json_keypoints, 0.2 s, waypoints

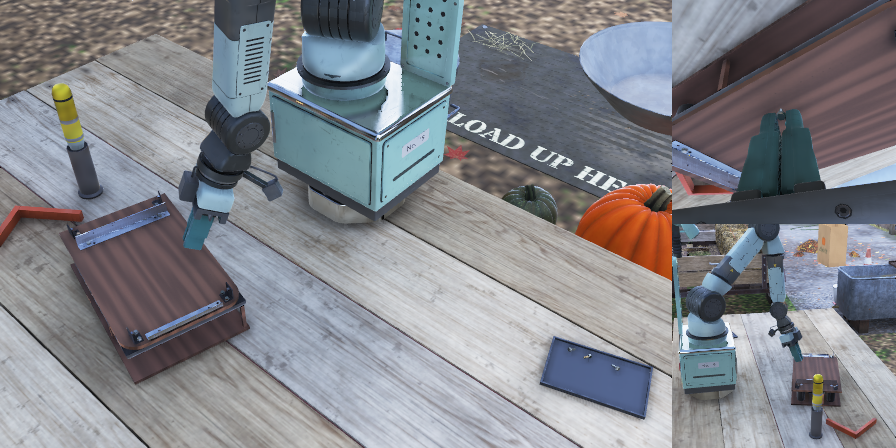R 369 -23 117, 34 -23 -91, 58 81 1, 6. Camera 835 708 871, -56 -51 -66, -67 75 -1
{"arm": {"points": [329.0, 4.2, 226.3, 361.8, -33.8, 116.5, 377.0, -12.5, 116.8]}}

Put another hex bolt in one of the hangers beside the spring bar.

{"arm": {"points": [335.6, -45.4, 241.5, 356.9, -71.6, 125.9, 370.1, -56.4, 126.6]}}
